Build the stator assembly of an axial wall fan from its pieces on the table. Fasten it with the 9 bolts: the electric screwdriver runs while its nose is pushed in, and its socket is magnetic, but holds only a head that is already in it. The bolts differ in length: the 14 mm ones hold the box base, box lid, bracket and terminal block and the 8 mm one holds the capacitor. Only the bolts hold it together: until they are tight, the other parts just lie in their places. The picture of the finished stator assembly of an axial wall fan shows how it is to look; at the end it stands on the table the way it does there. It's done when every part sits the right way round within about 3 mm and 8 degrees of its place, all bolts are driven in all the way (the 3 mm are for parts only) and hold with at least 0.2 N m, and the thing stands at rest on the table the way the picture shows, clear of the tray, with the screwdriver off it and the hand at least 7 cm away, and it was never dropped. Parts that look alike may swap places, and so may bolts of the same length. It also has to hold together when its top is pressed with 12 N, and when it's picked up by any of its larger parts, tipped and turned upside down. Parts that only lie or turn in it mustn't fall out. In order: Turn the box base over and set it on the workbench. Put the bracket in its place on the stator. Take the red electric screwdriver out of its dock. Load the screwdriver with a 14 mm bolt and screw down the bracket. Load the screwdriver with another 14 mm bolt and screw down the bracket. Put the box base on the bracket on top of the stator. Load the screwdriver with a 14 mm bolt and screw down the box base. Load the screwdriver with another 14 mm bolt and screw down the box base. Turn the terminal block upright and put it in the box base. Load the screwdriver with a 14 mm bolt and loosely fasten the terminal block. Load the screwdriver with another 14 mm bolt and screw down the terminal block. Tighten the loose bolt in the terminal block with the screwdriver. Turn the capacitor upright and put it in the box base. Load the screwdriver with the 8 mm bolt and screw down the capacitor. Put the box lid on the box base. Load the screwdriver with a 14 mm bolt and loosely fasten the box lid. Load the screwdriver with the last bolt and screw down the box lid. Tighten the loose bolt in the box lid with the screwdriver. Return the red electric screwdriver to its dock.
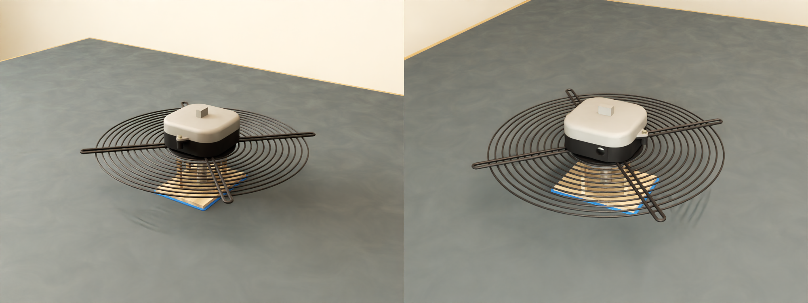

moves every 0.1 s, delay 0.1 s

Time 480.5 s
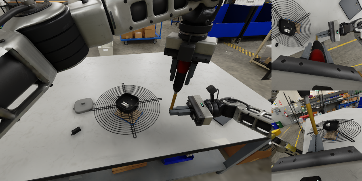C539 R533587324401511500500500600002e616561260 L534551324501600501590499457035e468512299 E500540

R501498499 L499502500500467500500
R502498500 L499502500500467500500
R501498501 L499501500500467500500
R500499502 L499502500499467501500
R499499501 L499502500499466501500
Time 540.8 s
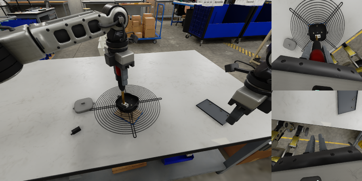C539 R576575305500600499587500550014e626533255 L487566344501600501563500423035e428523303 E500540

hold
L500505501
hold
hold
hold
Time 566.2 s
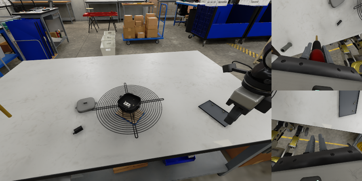C539 R574576306500600499586500551014e626533254 L389550314500600501590500457035e373524251 E500540

R486500511500496500500 L485499482500495500500 B500500545
R486500510500496500500 L486499482500495500500 B500500554
R487500510500496500500 L487499483500496500500 B500500561
R488500509501496500500 L489499484500497500500 B500500568
R489500507501497500500 L491499486500497500500 B500500573
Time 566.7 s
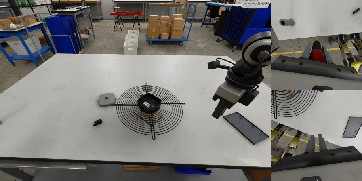C539 R567576311500600499582501558014e623534262 L381550305500600501594500465035e372526244 E500540

R491500505500497500500 L492499488500497500500 B500500577
R493500504 L494514487494498500500 B500500579
R495500503500498500500 L498514491 B500500579
B500500578
B500500577
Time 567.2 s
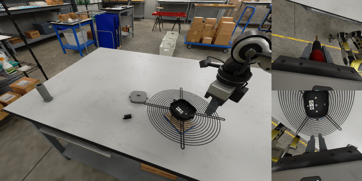C539 R563576314500600499579500561014e620535266 L378555299500600496595499468035e371528239 E500540

R502499499 B500500574
R503500498500501500500 L501484507506500500500 B500500568
R506500496500502500500 L504484511506501500500 B500500561
R509500494500503500500 L507493512502502500500 B500500554
R511500493500503500500 L509500513499503500500e502494511 B500500546
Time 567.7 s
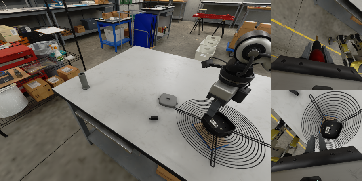C539 R565576313500600499580500560014e620534266 L379550302500600501594500467035e371527240 E500540

R511500492500504500500 L511499514500504500500 B500500537
R513500491500504500500 L513499515500504500500 B500500527
R514501490500504500500 L514500517500504500500 B500500517
R514500489500504501500 L515499519500504501500
R514500489500505501500 L514498517500504501500
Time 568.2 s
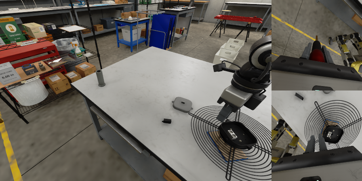C539 R572577308500600499584500554014e624534261 L386552311500600501592500460035e372526245 E500540

R512500491500504500500 L512498514500504500500
R506500495 L507499508
R502500498 L503500503
R501500499 L501499501
hold
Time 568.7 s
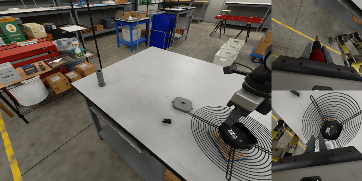C539 R576577304500600499586501550014e626533255 L390552316500600501590500457035e373525251 E500540

hold
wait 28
R500500500500500500505
R496502503498502500500
R492505508496505500504
R484510516493509501500
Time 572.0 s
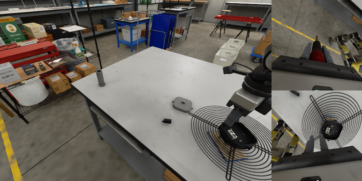C539 R575577305500600498587501549019e626533256 L390551316500600501590500457035e373525251 E500540

R477514523490513501507
R470518528488516500500
R466521530487517499507
R465522530487517498500
R467522529487516497508
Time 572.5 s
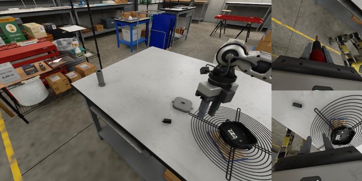C539 R562585317497598479596508525037e613539277 L390551316500600501590500457035e373525251 E500540

R468521528487516496500e455505536
R468520528487516496506e451500534
R471518528489514496500
R474518526490512496500
R479521520492510496500
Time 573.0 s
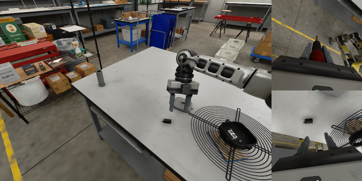C539 R545597333494590457600504495051e587543296 L390552316500600501590500457035e373525251 E500540

R488527511496506498500
R496526505499502499500
R501516502
hold
hold
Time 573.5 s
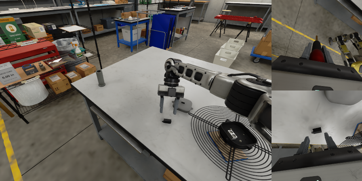C539 R538608338493586449599499485051e570547301 L390551316500600501590500457035e373525251 E500540

hold
hold
hold
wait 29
R500502499
R502513496
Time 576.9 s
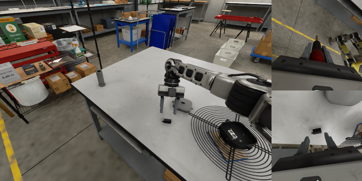C539 R539608338493586450599499485051e571547301 L390552316500600501590500457035e373525251 E500540

R504524493500501500500
R502524492
R499516493
R498508496
hold
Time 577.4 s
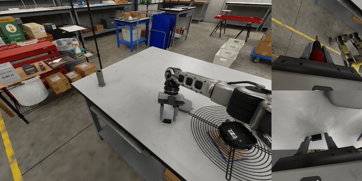C539 R539617335493586450599499484051e572552299 L390552316500600501590500457035e373525251 E500540

hold
R500499500500500500475
hold
hold
hold
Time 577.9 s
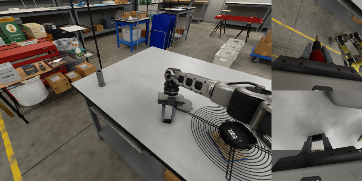C539 R539618335493586450599499484034e573552299 L390552316500600501590500457035e373525251 E500540

hold
R500500500500500501492
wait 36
R500496500
R500489500
R500478500
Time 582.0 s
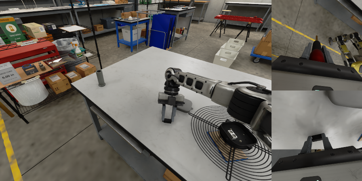C539 R539616335492586450599500484033e573552299 L390552316500600501590500457035e373525251 E500540

R500469499501500500500
R505465497503498501500
R512465492504495502500
R519469486507491503500
R525474481510488504500
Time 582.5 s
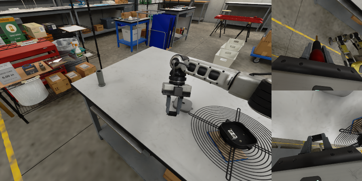C539 R542600333493589455599502489033e583545298 L390552316500600501590500457035e373525251 E500540

R530479476512486504500
R531481474512485504500
R531481473512484503500
R532480473512484502500
R532481473512484501500
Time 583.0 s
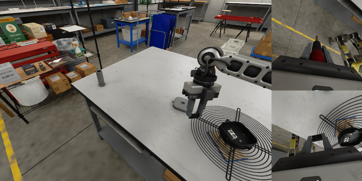C539 R558588319497597475598508518033e608539283 L390552316500600501590500457035e373525251 E500540

R530481474512484501500
R529481477512484500500
R527482479511485500500
R520486484507489499500
R512492490504493499500
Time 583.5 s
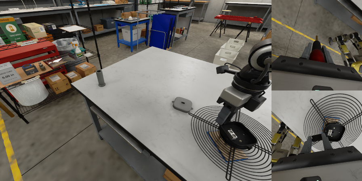C539 R574578307500600497589502546033e624533260 L390552316500600501590500457035e373525251 E500540

R506497496
R502499498501499500500
hold
hold
hold
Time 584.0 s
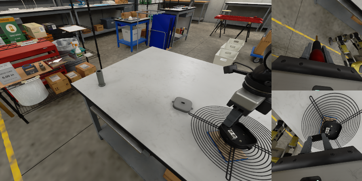C539 R576577305501600500587500550033e626532255 L390552316500600501590500457035e373525251 E500540

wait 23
R501500500 L501499501 B500500497
R503500498500501500500 L503499503500501500500 B500500489
R507500494500502500500 L508499508500502500500 B500500479
R511500490500503500500 L513499513500504500500 B500500468
R513500488500504500500 L516499516500505500500 B500500458
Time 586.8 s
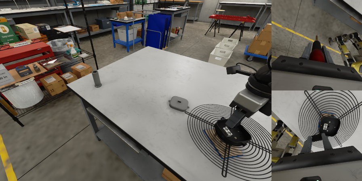C539 R578577303501600500588499548033e626532254 L392552318500600501589500455035e373524251 E500540

R514500488500505500500 L517499517500504501500 B500500449
R513500488500505500500 L516499516500504501500 B501500441
R511500488500504500500 L515499514500504500500 B501500434
R510500489500503500500 L514499512500504500500 B500500429
R508500491499503500500 L512499509501503500500 B500500425
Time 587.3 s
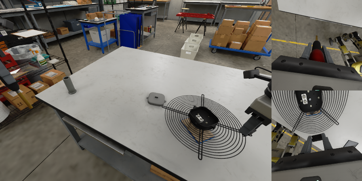C539 R584577297501600500591499541033e629530246 L401552327500600500585500448035e377523259 E500540

R506500493 L509498507501502500500 B501500422
R505500495500502500500 L506499506 B501500421
R503500497 L505499504500501500500 B500500421
B500500423
R499500500 L499499498 B500500426
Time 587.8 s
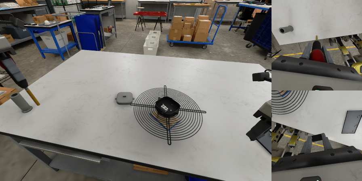C539 R587577294501600499593500538033e629530241 L405552330500600501583500445035e379522263 E500540

R497500503500499500500 L495499497500499500500 B501500431
R496500505500498500500 L493499494500498500500 B501500437
R494500507500498500500 L491499492500498500500 B500500444
R492500508500497500500 L489499490500497500500 B500500452
R491500510500496500500 L487499487500496499500 B500500462
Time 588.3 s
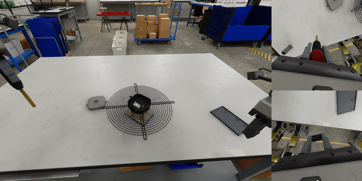C539 R585577296500600499592500540033e629530242 L401552327500600500585501447035e378523262 E500540

R489500511500496500500 L486499486500496499500 B500500472
R487500512500496500500 L484499484500496500500 B500500483
R487500512500496500500 L483499483500496500500 B500500493
R487500512500496500500 L484499483500496500500
R489499510500496500500 L487499486500496500500
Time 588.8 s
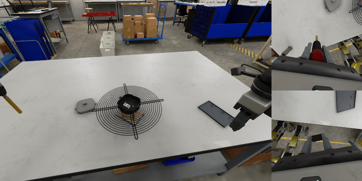C539 R578577303500600499588500547033e628532250 L393552319500600501589500454035e375524256 E500540

R494499506 L493499492
R498500502 L497499497
hold
hold
R499500501 L500499500
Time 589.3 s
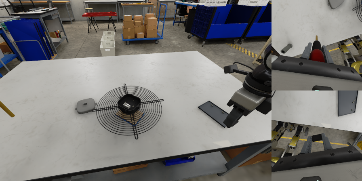C539 R576577305500600499587500550033e626532255 L390552316500600501590500456035e373525251 E500540

hold
R500500500
R500500500
hold
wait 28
R499502501501499502500
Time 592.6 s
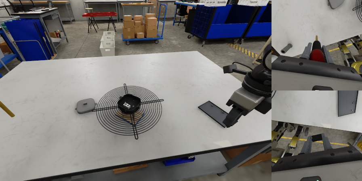C539 R576577305500600499587500550033e626533255 L390551316500600501590500456035e373525251 E500540

R497506504502497505500
R494514509505493510500
R491522514509489516500
R488529518512485521500
R486532521516483524500
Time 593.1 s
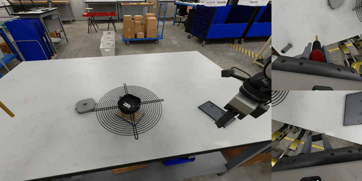C539 R572584310481598507579510561033e627534251 L390552316500600501590500456035e373525251 E500540

R485533522519483526500
R485532522521484525500
R487529522522486523500
R489526520521488521500
R491525519521490519500e495526506
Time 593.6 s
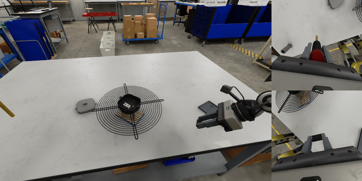C539 R564601321437573525550514586033e628538245 L390551316500600501590500456035e373525251 E500540

R493527517519492516500
R495529513515494512500
R497523508509497506500
R499516502
R500508500
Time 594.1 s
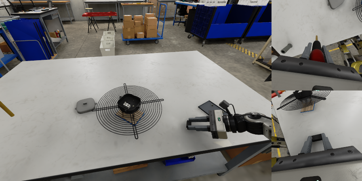C539 R561614328420550533538501592033e624552249 L390551316500600501590500456035e373525251 E500540

R500503499
hold
hold
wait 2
R500502500
R500504499
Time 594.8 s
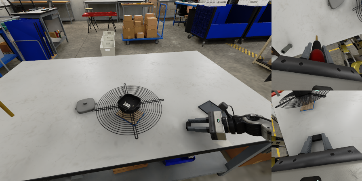C539 R561615328420550533538500592033e624553249 L390551316500600501590500456035e373525251 E500540

R499504499
R500502499500500500519
hold
R500500500
hold
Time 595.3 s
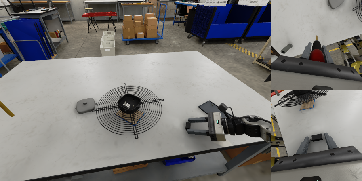C539 R561617327420550533538500592052e624554249 L390551316500600501590500456035e373525251 E500540

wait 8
R500500500
R501498500
R502492500
R504484499
R506475497499500498500
R505471497497500493500
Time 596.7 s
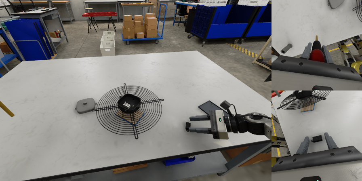C539 R562612327420550533538500592052e625552248 L390551316500600501590500456035e373525251 E500540

R501478498493500484500
R498488499489500477500
R496496501487500471500
R497500503486500468500
R497501504486501465500
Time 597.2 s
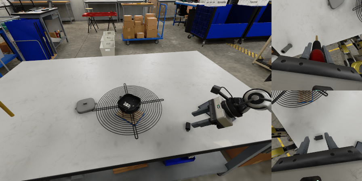C539 R562604326446582521538501593052e626543251 L390551316500600501590500456035e373525252 E500540

R498501503485501463500
R498503503487501467500
R498509502490501475500
R499510500494500486500
R500505499498500495500
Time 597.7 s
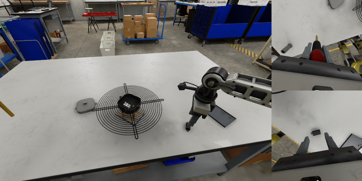C539 R561606328498600501540500592052e613544275 L390551316500600501590500456035e373525251 E500540

hold
hold
hold
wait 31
R500504500
R500513499499498499500
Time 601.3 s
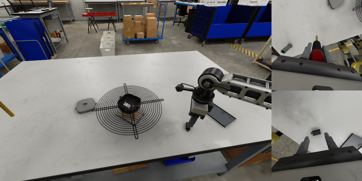C539 R561607328500600500540500592052e612544277 L390551316500600501590500456035e373525251 E500540

R500521498499497499500
R500522499500498500500
R501519499
R501514499
R500509500
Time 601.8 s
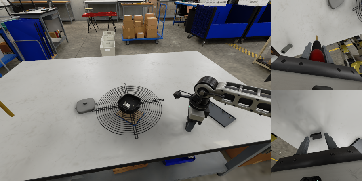C539 R561616327501600499537500593052e611548277 L390551316500600501590500456035e373525251 E500540

hold
hold
R500499500500500500473
hold
hold
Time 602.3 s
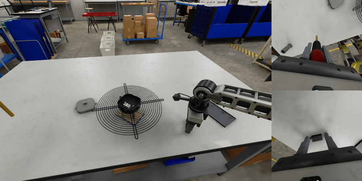C539 R561618327501600499537500593038e610549277 L390551316500600501590500456035e373525251 E500540

hold
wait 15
R501495499
R501488499
R501475500
R502463501
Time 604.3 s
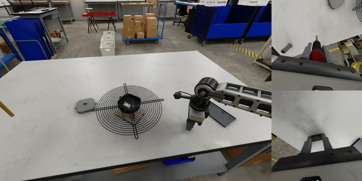C539 R561615327501600499537500593034e611548277 L390551316500600501590500456035e373525251 E500540

R500456501500498500500
R497455500500496500500
R489461502500491500500
R480470505499485500500
R469479509499477500500
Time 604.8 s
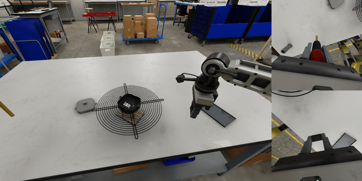C539 R558593328501600500527500596034e612540278 L390551316500600501590500456035e373525252 E500540

R461487513500471500500
R456492516501467500500
R454494517500466500500
R454494518500465500500
R454494518501465500500
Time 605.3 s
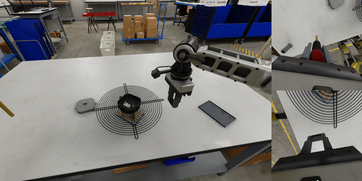C539 R536586336501600499471502596034e596538292 L390551316500600501590500456035e373525251 E500540

R455494518501466501500
R456495517500467501500
R458497517501471500500
R458499516501477500500
R460502515501486500500
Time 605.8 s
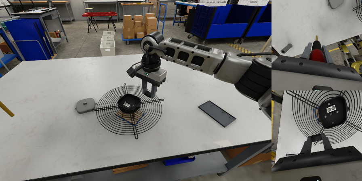C539 R512584345501600500422501563034e572535302 L390551316500600501590500456035e373525251 E500540

R463505514501494500500
R472506512
R481504508
R490502504500500501500
hold
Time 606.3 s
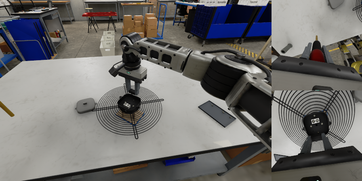C539 R497586351501600500417501555034e551534304 L390551316500600501590500456035e373525251 E500540

hold
hold
R500500500
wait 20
R500504500
R500509500
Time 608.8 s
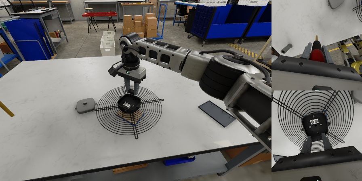C539 R496586351501600500417501555034e550534304 L390551316500600501590500456035e373525251 E500540

R500517499
R500523498501500500500
R501523498
R500517499
R500510499
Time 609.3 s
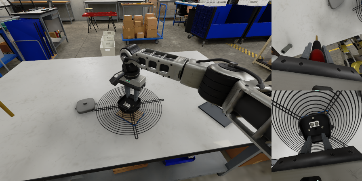C539 R496596351501600500417501555034e551539304 L390551316500600501590500456035e373525251 E500540

hold
hold
R500500500
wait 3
R499500502
hold
